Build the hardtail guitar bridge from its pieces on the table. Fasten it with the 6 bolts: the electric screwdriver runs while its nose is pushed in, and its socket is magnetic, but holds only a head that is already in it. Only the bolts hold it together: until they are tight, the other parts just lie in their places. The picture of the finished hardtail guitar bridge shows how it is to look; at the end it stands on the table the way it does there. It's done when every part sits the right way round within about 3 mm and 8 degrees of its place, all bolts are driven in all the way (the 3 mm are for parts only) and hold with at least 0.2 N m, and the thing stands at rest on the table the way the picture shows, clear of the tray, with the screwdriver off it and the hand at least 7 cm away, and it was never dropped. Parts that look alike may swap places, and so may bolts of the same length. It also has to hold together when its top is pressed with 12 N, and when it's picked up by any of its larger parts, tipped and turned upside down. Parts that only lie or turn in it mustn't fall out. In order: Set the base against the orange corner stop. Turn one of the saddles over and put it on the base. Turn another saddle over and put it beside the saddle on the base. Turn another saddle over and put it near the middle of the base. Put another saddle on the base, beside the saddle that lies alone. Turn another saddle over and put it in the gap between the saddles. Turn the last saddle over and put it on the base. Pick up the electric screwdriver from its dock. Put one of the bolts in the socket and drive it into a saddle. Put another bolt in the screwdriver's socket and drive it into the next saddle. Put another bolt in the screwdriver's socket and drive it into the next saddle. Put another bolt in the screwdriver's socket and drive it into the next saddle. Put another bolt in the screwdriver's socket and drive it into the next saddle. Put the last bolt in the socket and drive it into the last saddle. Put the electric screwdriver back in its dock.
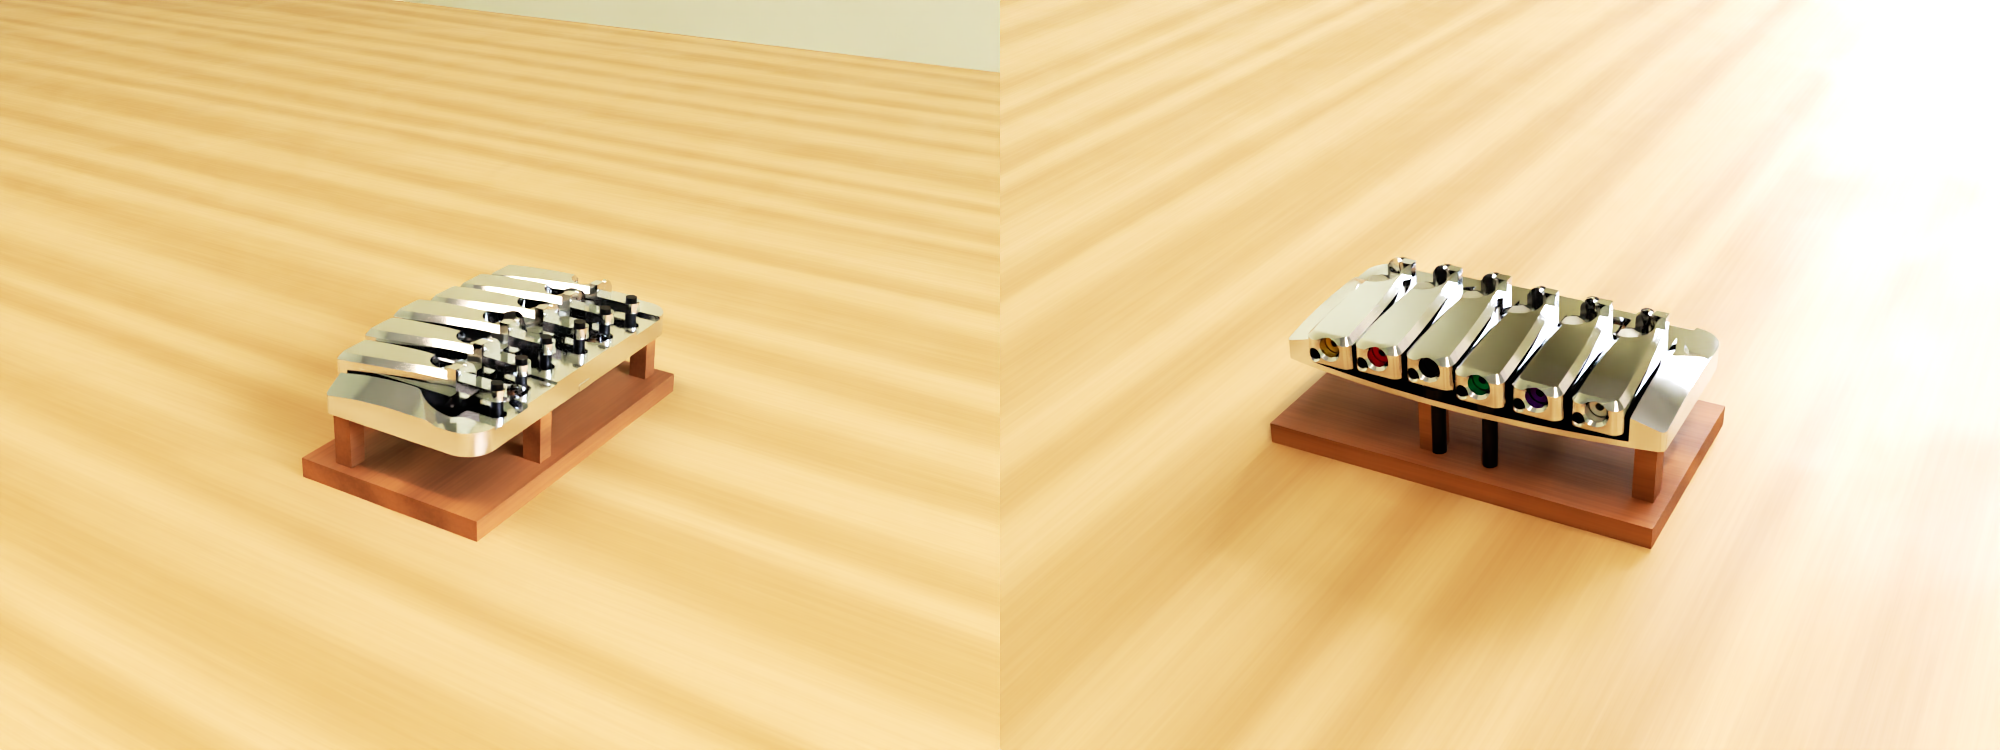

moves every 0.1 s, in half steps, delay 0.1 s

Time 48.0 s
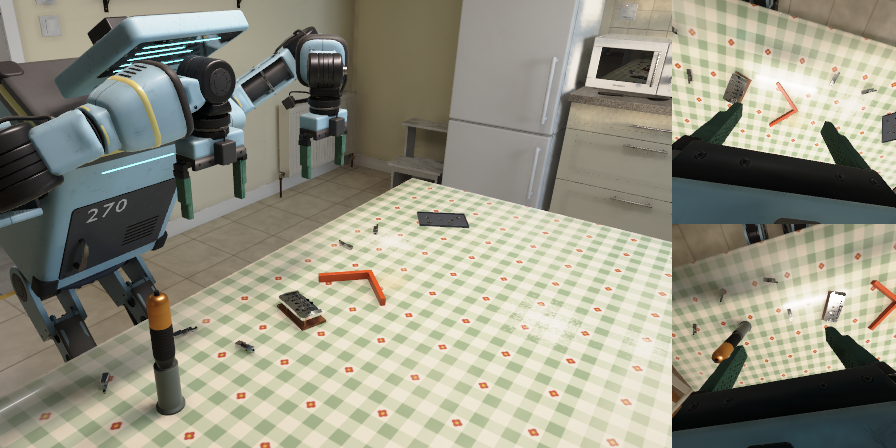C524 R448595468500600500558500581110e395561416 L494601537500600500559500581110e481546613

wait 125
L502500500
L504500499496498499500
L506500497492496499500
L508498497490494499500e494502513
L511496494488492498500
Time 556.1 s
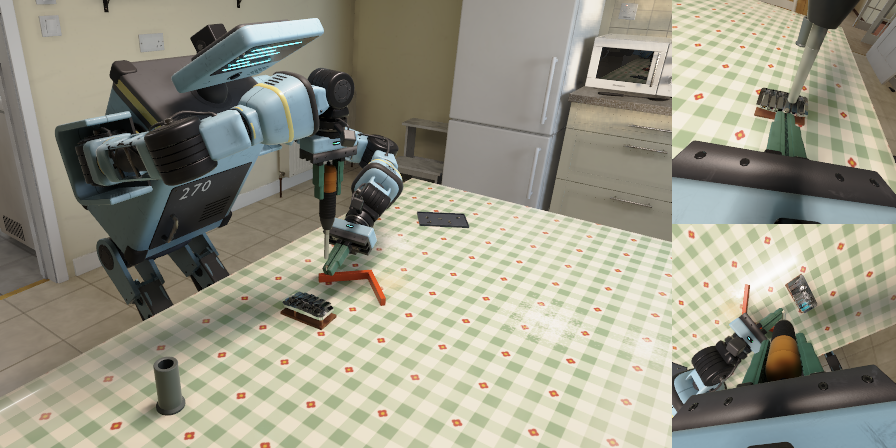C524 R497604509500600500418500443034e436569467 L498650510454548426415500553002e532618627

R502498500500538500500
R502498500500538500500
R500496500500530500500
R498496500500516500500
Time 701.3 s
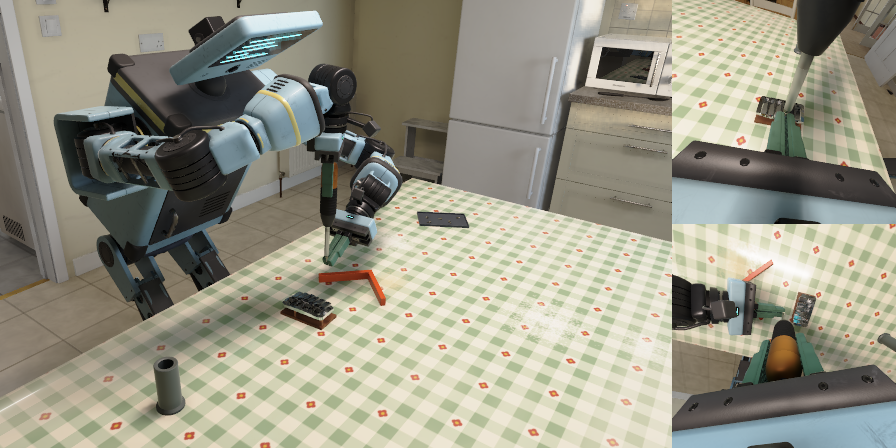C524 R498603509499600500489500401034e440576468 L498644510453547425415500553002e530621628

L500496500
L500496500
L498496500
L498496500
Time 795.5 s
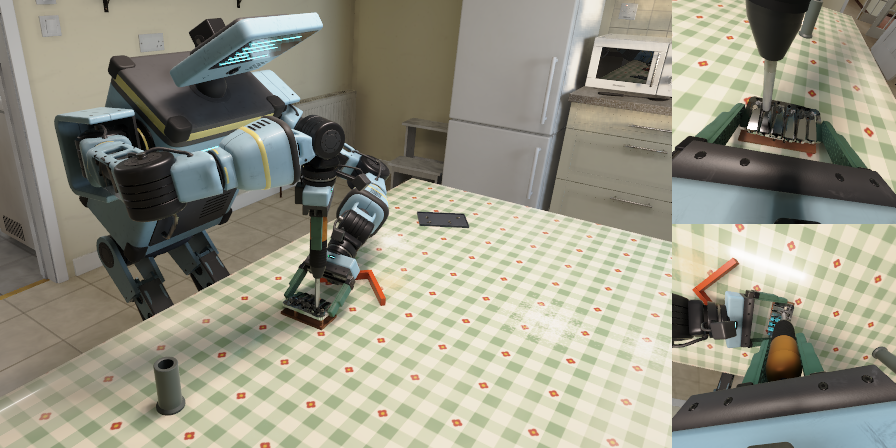C524 R493623490499600500490500401034e426581455 L488662494454551427416501554104e525629611

hold
hold
Re508542503
hold
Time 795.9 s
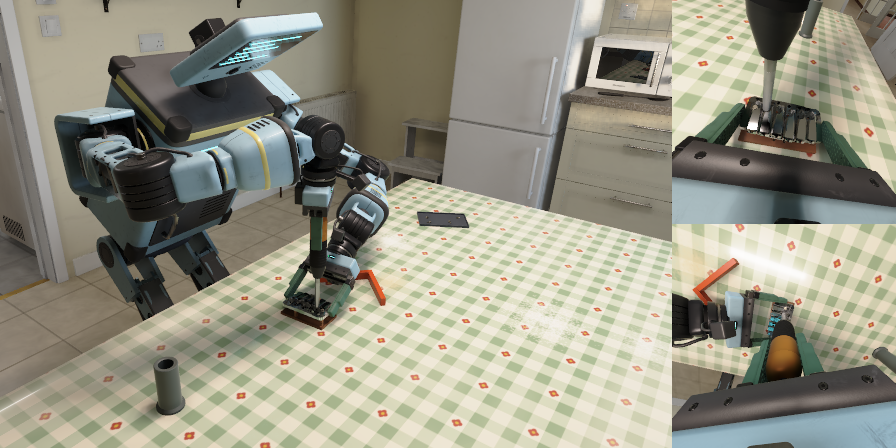C524 R493623490500600500490500401034e427584455 L488662494454551427416501554104e525629611

R500500500500500500500
hold
R500502500
R500506498
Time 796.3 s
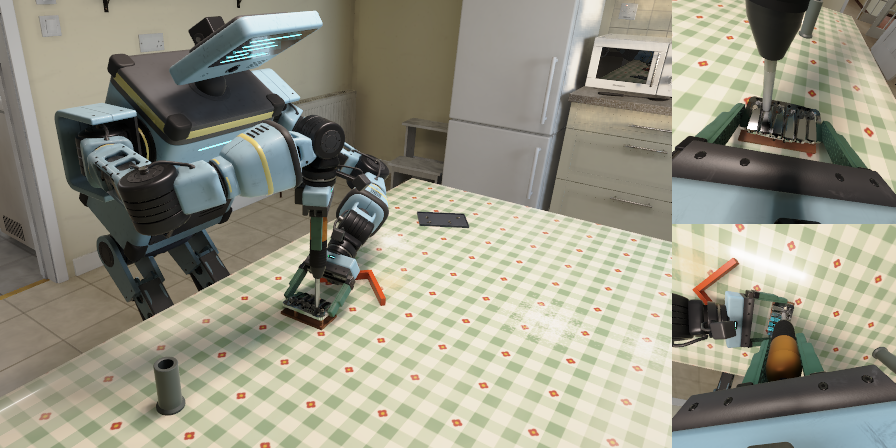C524 R493623490500600501490501401034e427586455 L488662494454551427416501554104e524629611

R500508498
R500508498
R500508500
R500508500
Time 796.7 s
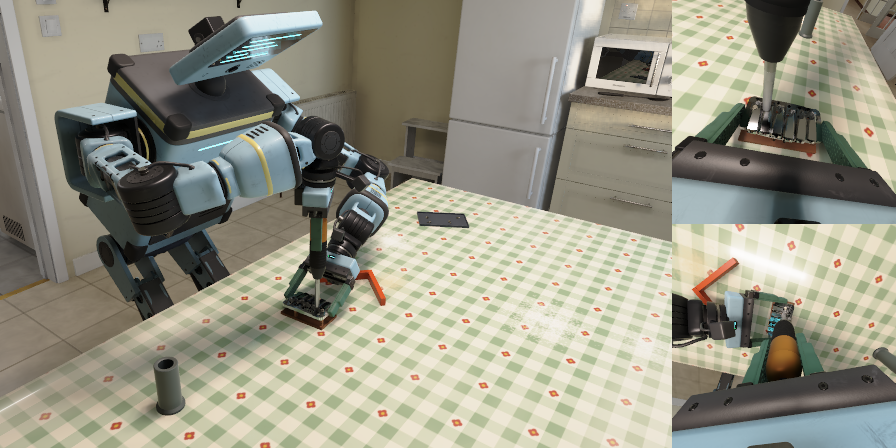C524 R493623490500600501490501401034e427587455 L488662494454551427416501554104e524629611

R500508500
R500510500
hold
hold
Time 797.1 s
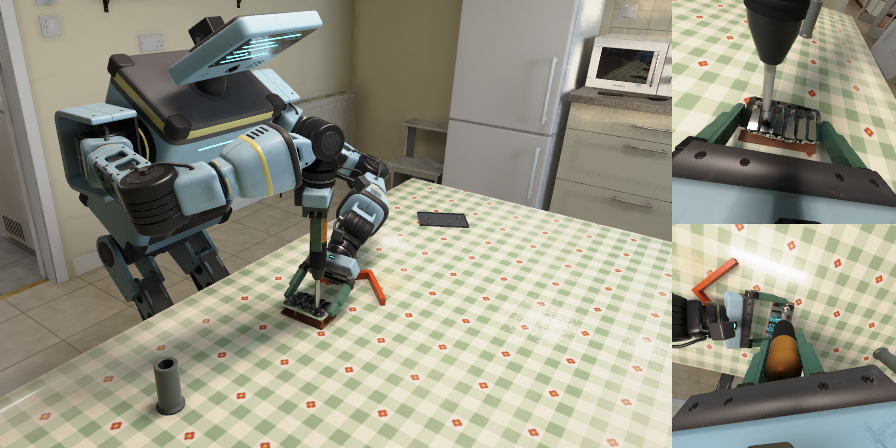C524 R493624490500600500490500401034e427587455 L488662494454551427416501554104e524629611

hold
R500510500
hold
hold
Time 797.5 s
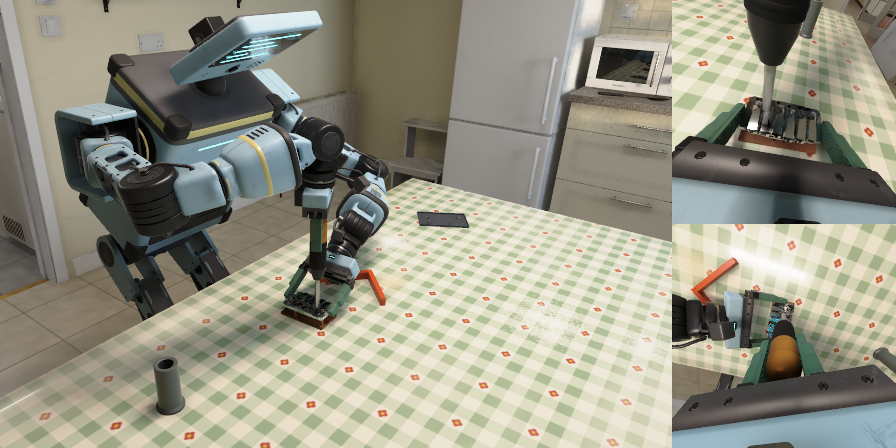C524 R493624490500600500490500400034e427587455 L488662494454551427416501554104e524629611

hold
hold
R500510498
hold
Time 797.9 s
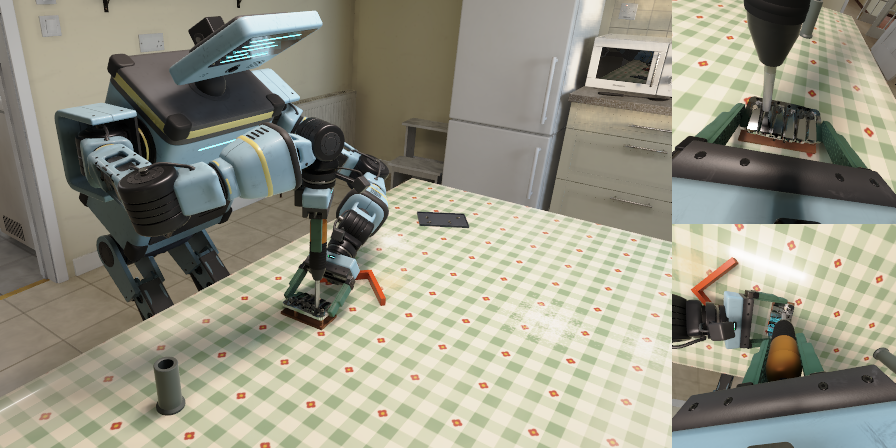C524 R493624490500600500490500400034e427587455 L488662494454551427416501554104e524629611

hold
hold
R500510500
hold
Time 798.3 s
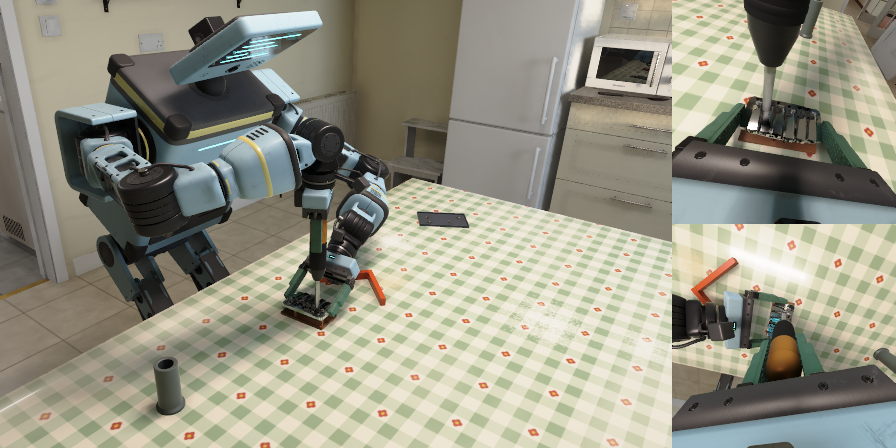C524 R493624490500600501490501401034e427587455 L488662494454551427416501554104e524629611

hold
hold
hold
R500510500
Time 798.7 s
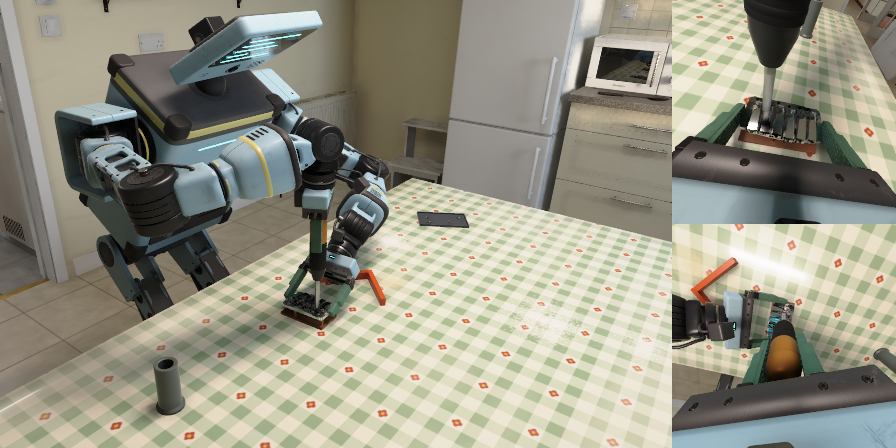C524 R493624490500600500490500401034e427587455 L488662494454551427416501554104e524629611

hold
hold
R500510500
hold
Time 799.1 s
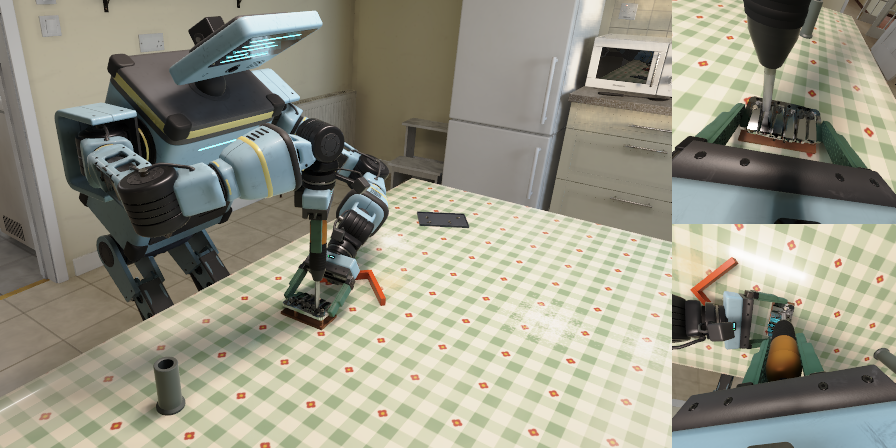C524 R493625490500600500490500401034e427587455 L488662494454551427416501554104e524629611

hold
hold
R500510498
hold
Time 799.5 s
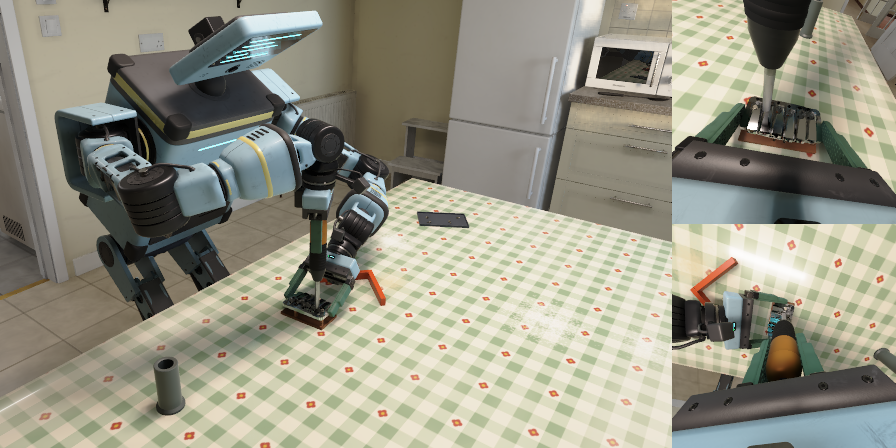C524 R493625490500600501490501400034e427587455 L488662494454551427416501554104e524629611

R500510500
R500510500
hold
hold
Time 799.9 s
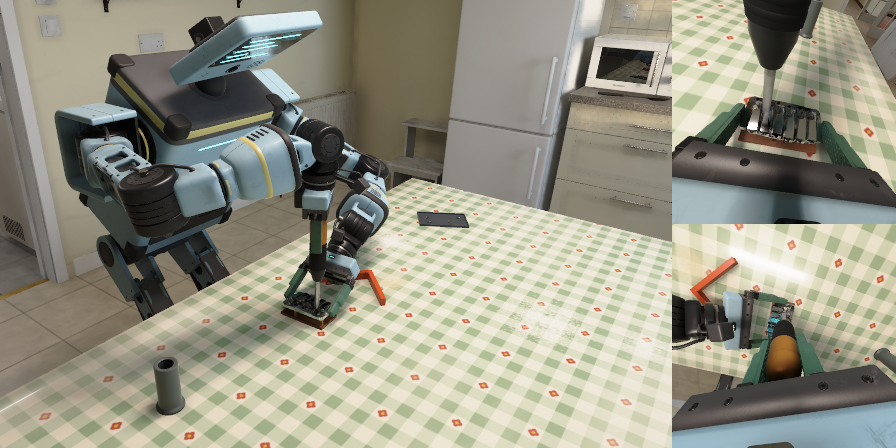C524 R493625490500600500491500400034e427587455 L488662494454551427416501554104e524629611

hold
R500512498
hold
hold
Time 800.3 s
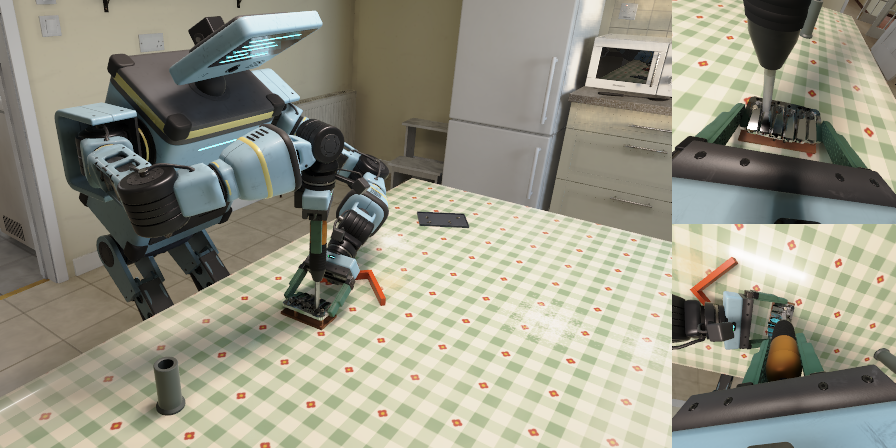C524 R493625490500600501490501400034e427587455 L488662494454551427416501554104e524629611

hold
hold
Re509550507
hold
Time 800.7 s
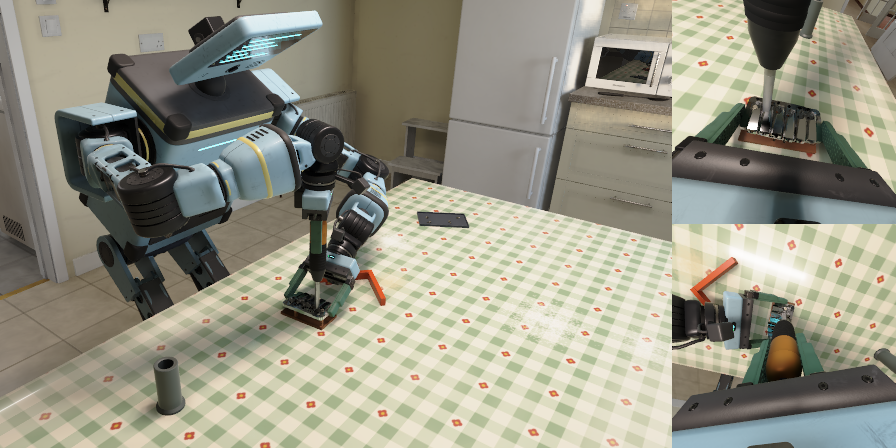C524 R493625490500600500490500400034e427591455 L488662494454551427416501554104e524629611

hold
hold
R500512500
hold
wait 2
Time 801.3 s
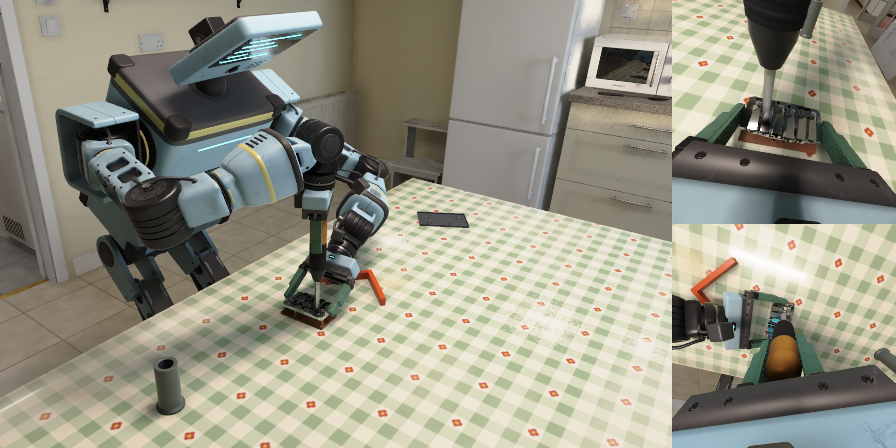C524 R493625490500600500490500401034e428593456 L488662494454551427416501553104e524629611

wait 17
R500510500
R502504498
R502492498e497482496
R502474500e497460496
R500458500e498448498
R502438500e498438502 Le498498500
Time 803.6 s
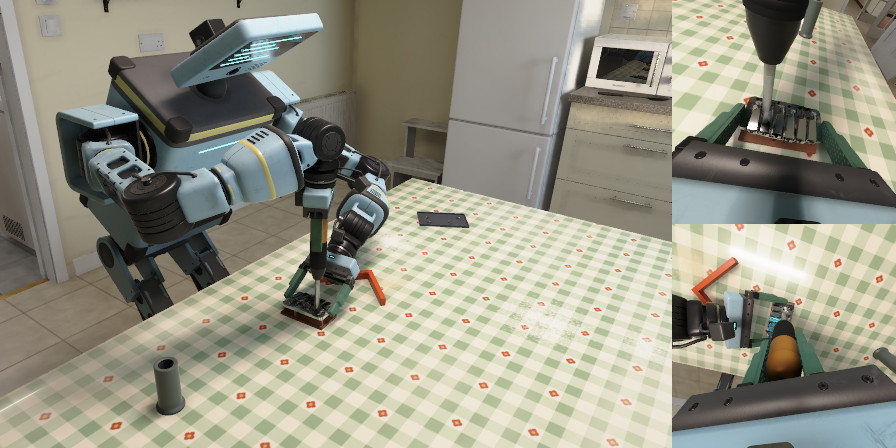C524 R493622490499600501490501401034e428586455 L488662494454551427416501554104e525630611

R500444502e497444505 L500500500500500500514
R502460502e497454505
R500480500
R500486500
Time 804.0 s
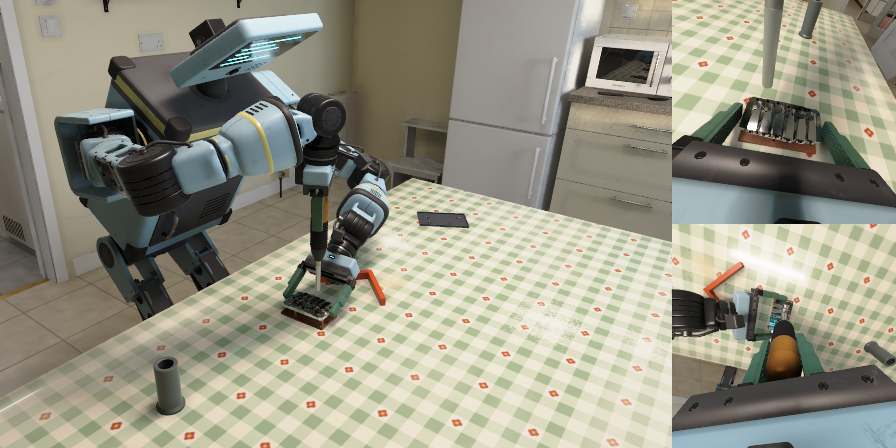C524 R493611490500600500490500401034e427577456 L488662494454551427416501554110e525629611

L500500502
L503488504
L508476511
L516462526
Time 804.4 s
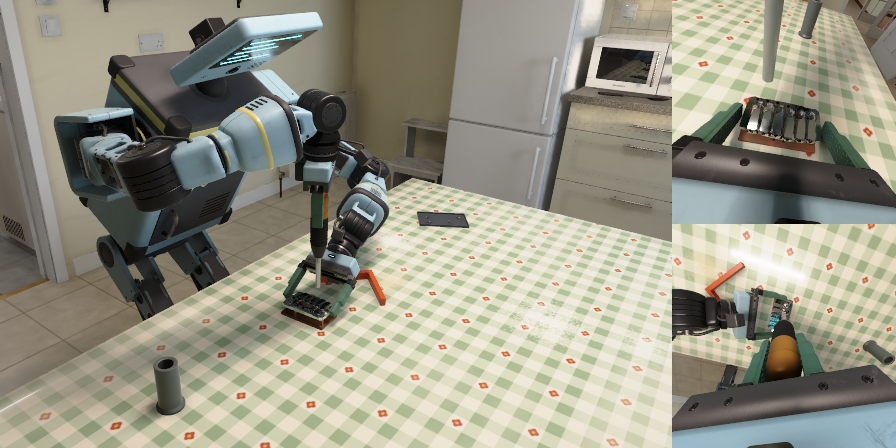C524 R493611490500600500490500401034e427577456 L488660495454551427416501554110e525628612

L526452545504498501500
L541454565510498503500
L552466582517496504500
L555478591525494505500
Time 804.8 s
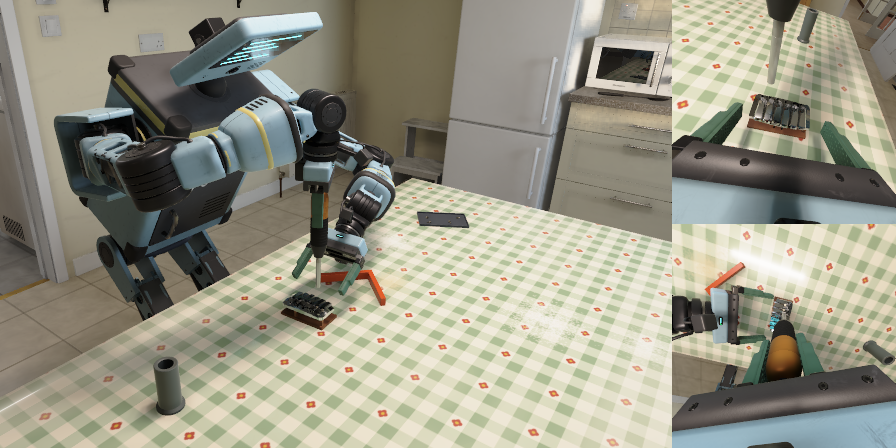C524 R493611490500600500490500400034e427577456 L495651506455554429415497552110e530621624

L556486593533492503460
L555490591537492503460
R500498502 L557490591537490505460e509450553
R502498512e501486504 L557490593537488503460
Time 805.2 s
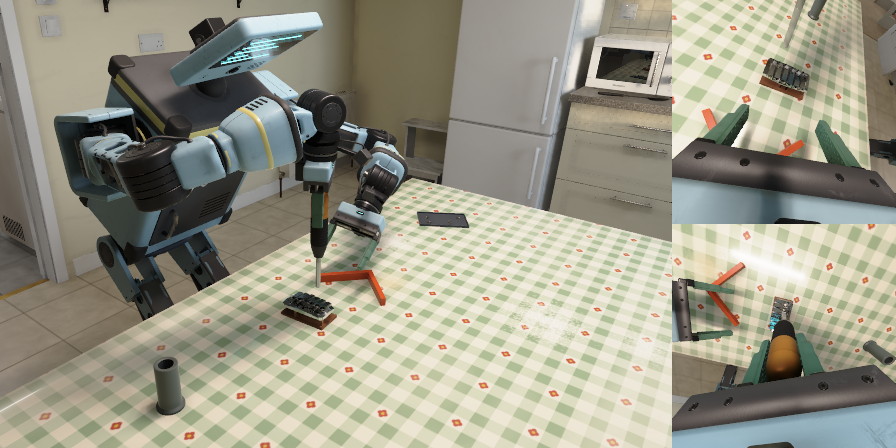C524 R493611490500600500490500401034e427577456 L507648526457568441412483544079e532611638

R504496526e505476509 L558490597537486503460e501456552
R510494545e517472518 L558492597536486501460
R513498561 L556498599538486501467e497474547
R517486566e533480532 L562490594534484497500
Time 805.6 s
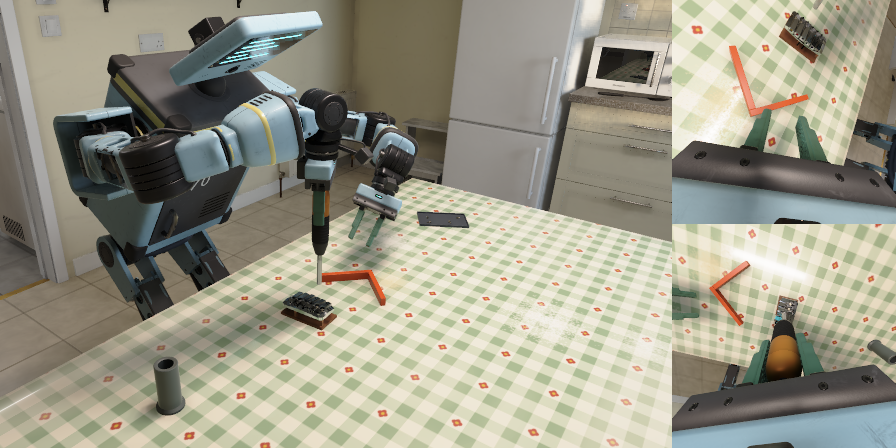C524 R495610497500600500490500401034e431573460 L519646547462581456408472528021e532601649

R513500561 L558506599536484499500
R512488545 L564500596536484495500
R506500527 L562512598536482495500
R504496512 L564514596533482493500
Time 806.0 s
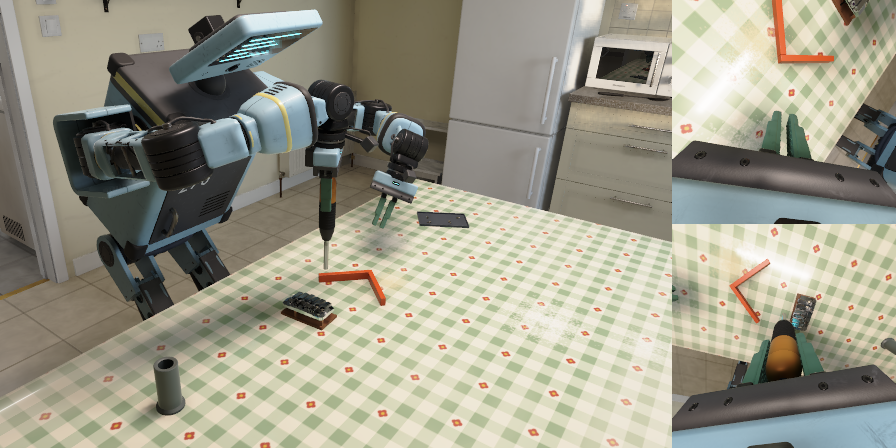C524 R497610509499600500490500400034e436571465 L532646568468591474405469509010e529597658

L562518596533482493500
L560520595533482491500
L559520593533480489500
L559522593533480487500
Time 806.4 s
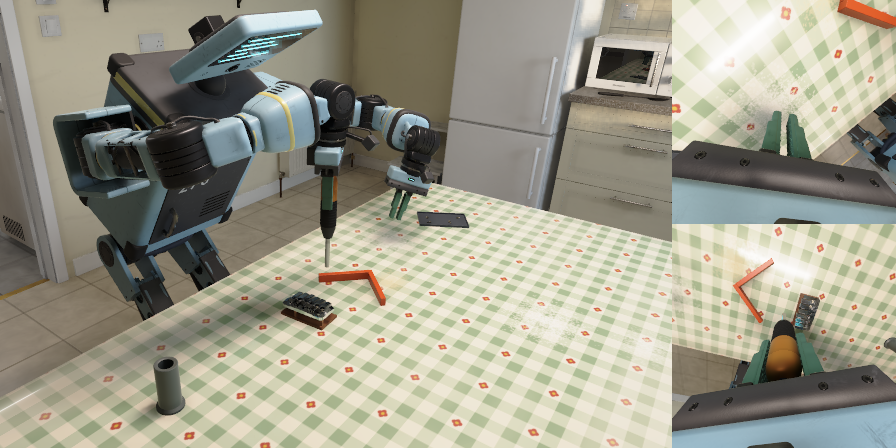C524 R498610510500600500490500401034e436571466 L545650589475596493404474488010e526595664

L559522593533480487500
L557522593530480486500
L556520593528482486500
R500498500 L556522593526484486500
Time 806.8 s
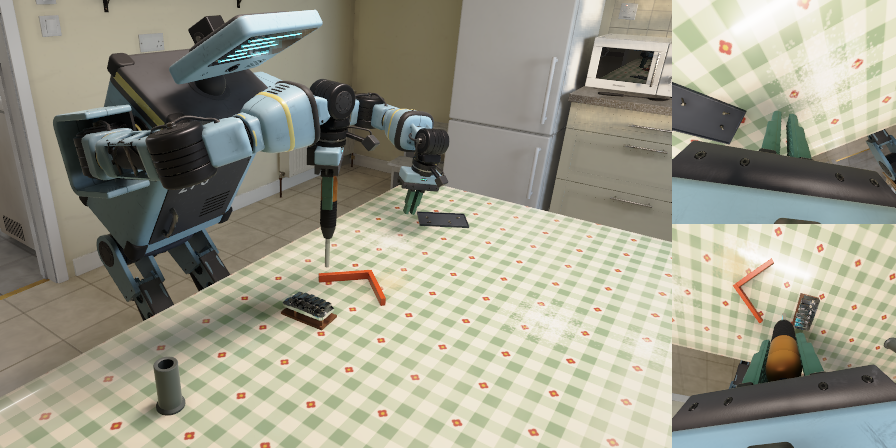C524 R498610509500600500490500400034e436571466 L559655612484598514406490467010e524595668

L557522587520486487500
L549520578515492492500
L539518563507496495500
L526512543504498497500
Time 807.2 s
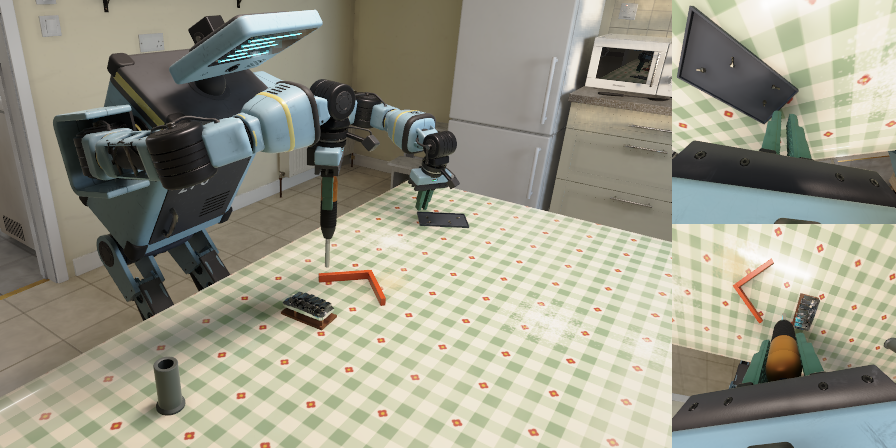C524 R498610509500600500490500401034e436571466 L568659627488596524408499460010e522596671

L516506526
L508502511
hold
hold
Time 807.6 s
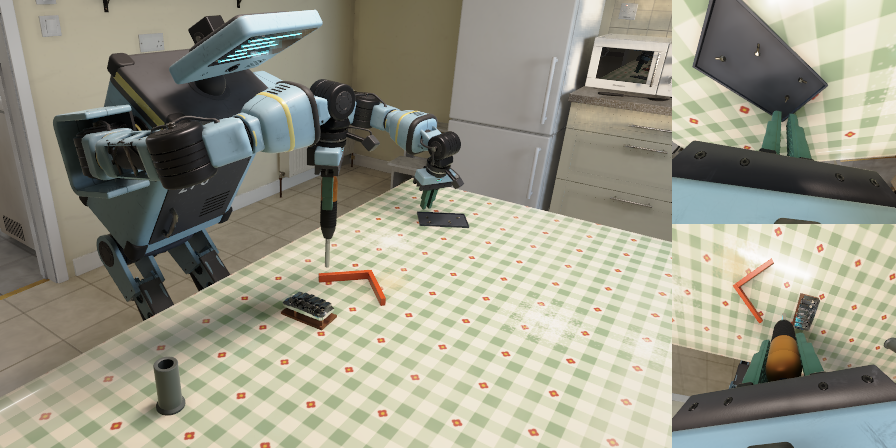C524 R498610509500600500490500400034e436571466 L572660632489596525409500459010e522596671

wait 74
L500502500
L500504500
L500508500
L502510500
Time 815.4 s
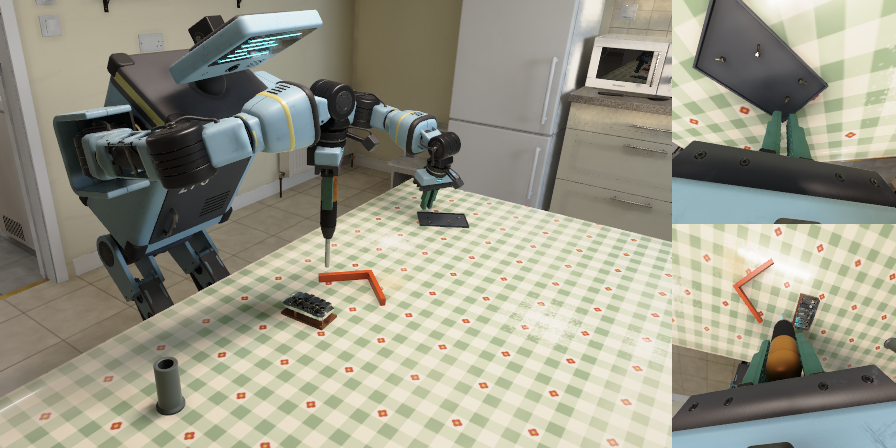C524 R498610509500600500490500400034e436571466 L572661632489596525409500459010e522596671

L502512500
L500512500
L500510500
L500510498
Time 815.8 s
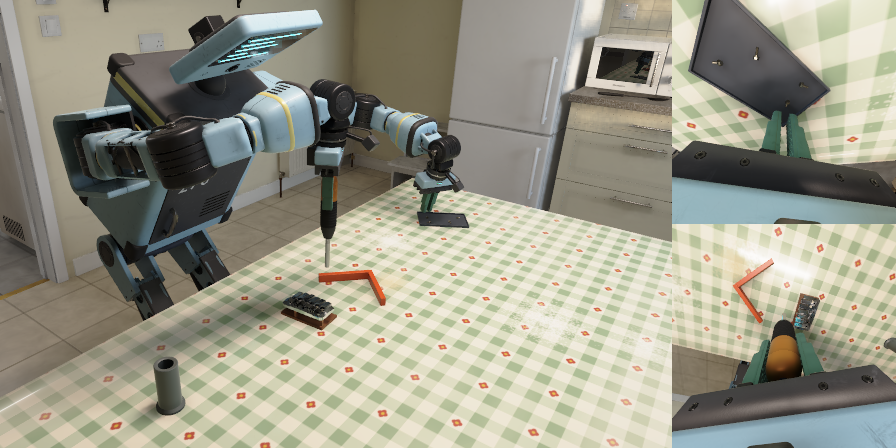C524 R498610509500600500490500400034e436571466 L572664632489596525409500459010e522597670

L500508498
L498506498
L498506500
L500508500
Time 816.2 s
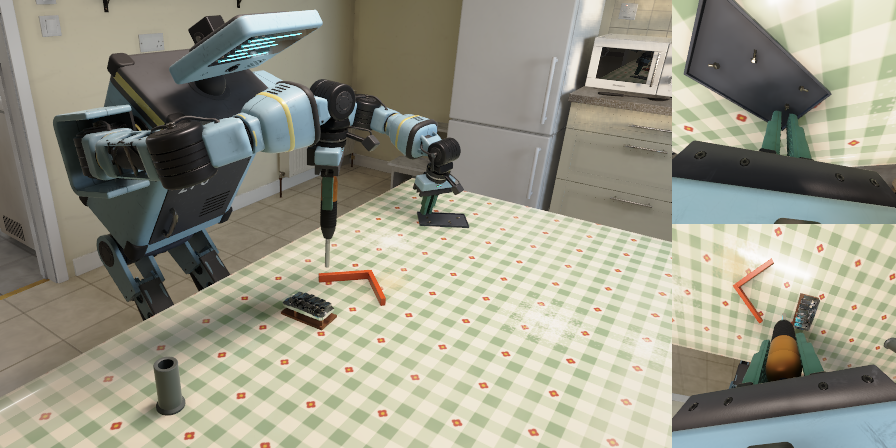C524 R498610509500600500490500400034e436571466 L572665632489596525409500459010e523597670

L500508502
L500504500
L500502500
L500502500
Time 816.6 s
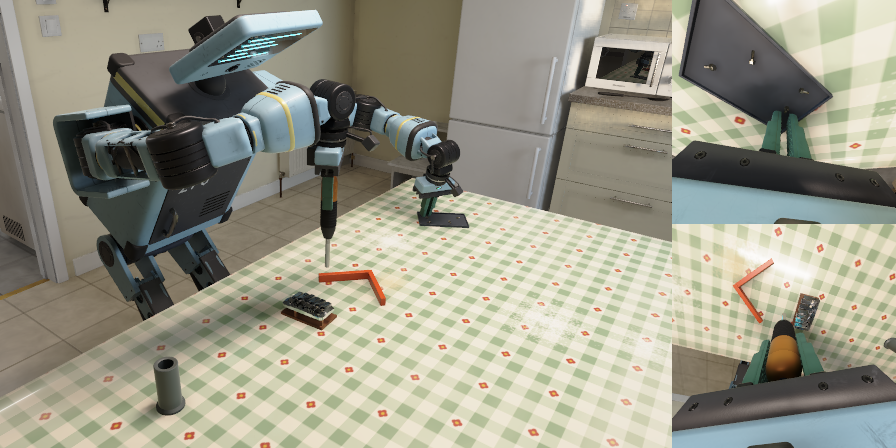C524 R498610509500600500490500400034e436571466 L572666632489596525409500459010e523597670

L500504500
L500506500
L500506500
L500504500
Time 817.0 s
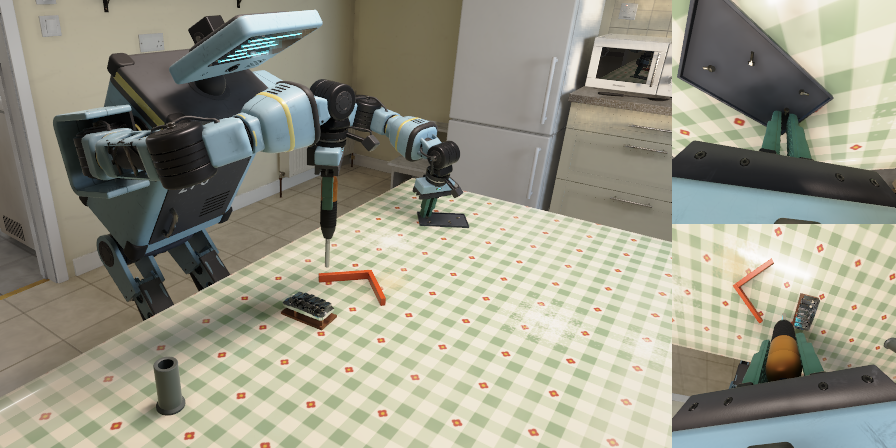C524 R498610509500600500490500400034e436571466 L572667632489596525409500459010e523598670

L500504500
L500500500
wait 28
L500500500500500500491
hold
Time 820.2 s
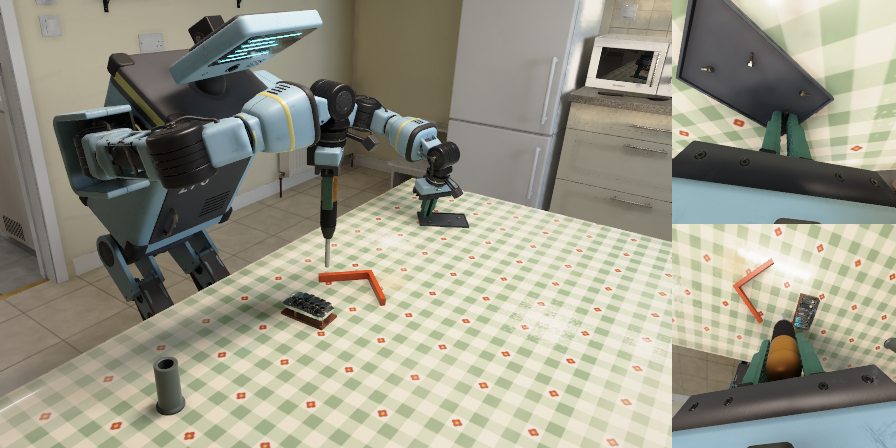C524 R498610509500600500490500400034e436571466 L572667632489596525409500459007e523598670

hold
hold
hold
hold
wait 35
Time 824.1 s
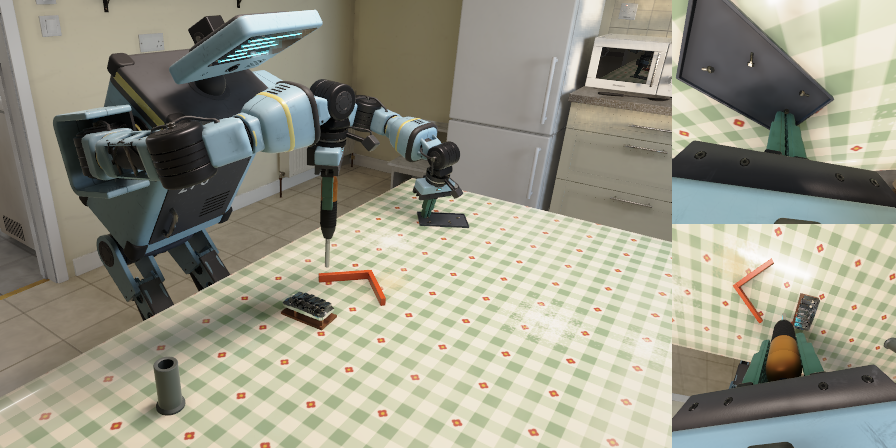C524 R498610509500600500490500400034e436571466 L572667632489596525409500459002e523598670

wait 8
L500498500
L500490500
L498476498
L490458487
L480448471496502501500
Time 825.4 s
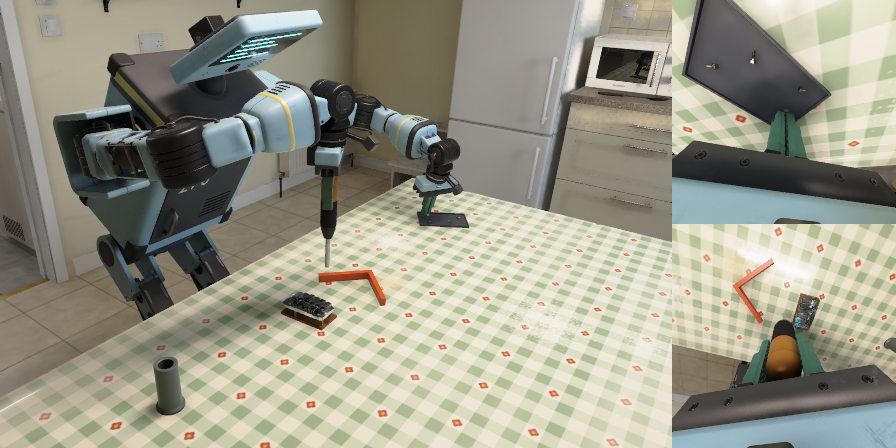C524 R498610509500600500490500400034e436571466 L571662631489596524409500459002e522597670

L464460444491506505500
L451478422485512510500
L447492412478516515500
L448498414472518516500
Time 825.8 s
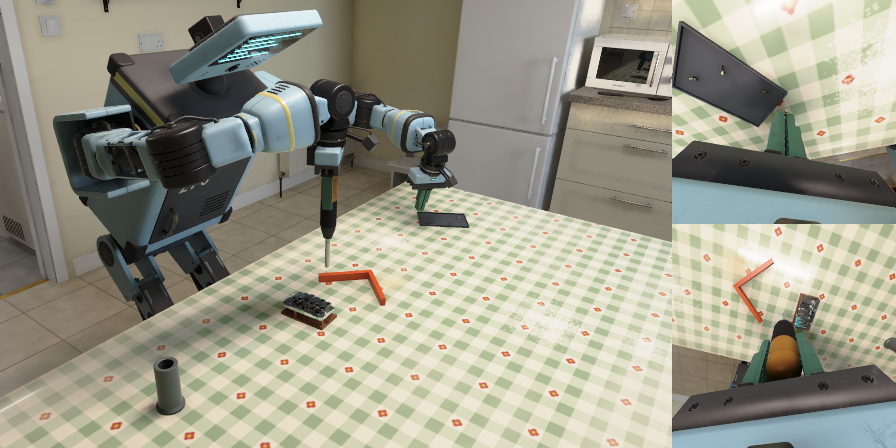C524 R498610509500600500490500401034e436571466 L561657613483598513406488469002e524596669

L448502416470518514500
L448504418470520514500
L448502416469520512500e506504487
L448498416467518511500
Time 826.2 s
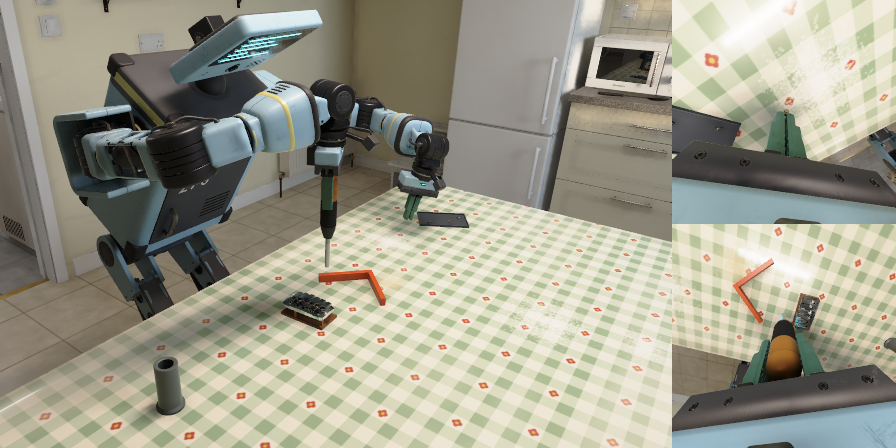C524 R498610509500600500490500400034e436571466 L551657597476597496404475485002e525598666

L448500418467518511500
L448506420467518509500
L450506418467518507500
L450504414467518507500
